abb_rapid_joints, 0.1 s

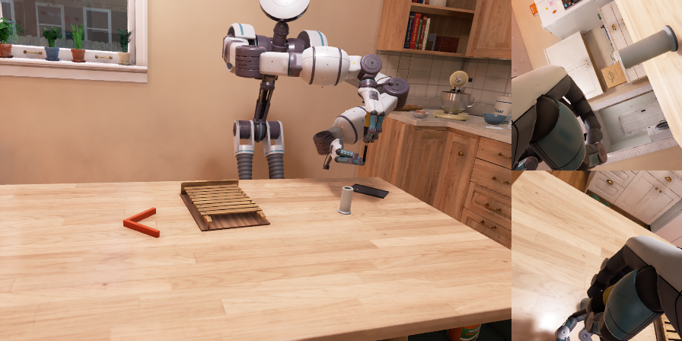R joints 107 11 -87 85 55 -93 87, 777 135 268, -14 -1 -99, 96 -26 -13, 21, tips 22 39 152, 33 79 154, 9 81 154. L joints 93 35 -113 106 -32 -86 37, 782 135 166, 77 64 -7, -64 75 -18, 0, tips 26 -50 133, 28 -65 135, 9 -56 81. Torso joints 489. Base. Camera 2050 -702 539, -91 30 -29, 29 96 8
T_ROB_R: MoveAbsJ [106.8,10.9,-87.0,84.6,54.9,-92.9,86.5], vmax, fine, tool0;
T_ROB_R: g_MoveTo 20.8;
T_ROB_R: Set_thumb [21.7,38.9,152.3];
T_ROB_R: Set_index [33.0,79.1,153.9];
T_ROB_R: Set_middle [9.3,81.1,153.6];
T_ROB_L: MoveAbsJ [93.2,35.4,-112.7,106.3,-32.1,-85.5,37.4], vmax, fine, tool0;
T_ROB_L: g_MoveTo 0.0;
T_ROB_L: Set_thumb [25.5,-50.3,133.5];
T_ROB_L: Set_index [27.9,-64.6,135.1];
T_ROB_L: Set_middle [8.9,-55.5,81.2];
Set_torso [488.6];
Set_base [0.0,0.0,0.0];

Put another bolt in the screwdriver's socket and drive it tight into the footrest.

T_ROB_R: MoveAbsJ [106.8,10.9,-87.0,84.8,54.9,-93.1,86.7], vmax, fine, tool0;
T_ROB_R: g_MoveTo 5.9;
T_ROB_R: Set_thumb [22.0,62.0,144.3];
T_ROB_R: Set_index [31.8,72.8,152.7];
T_ROB_R: Set_middle [8.7,67.2,147.8];
T_ROB_L: MoveAbsJ [93.3,35.5,-112.6,106.5,-32.0,-85.6,37.3], vmax, fine, tool0;
T_ROB_L: Set_thumb [24.1,-53.9,131.5];
T_ROB_L: Set_index [28.7,-62.4,133.5];
T_ROB_L: Set_middle [8.9,-55.6,81.7];
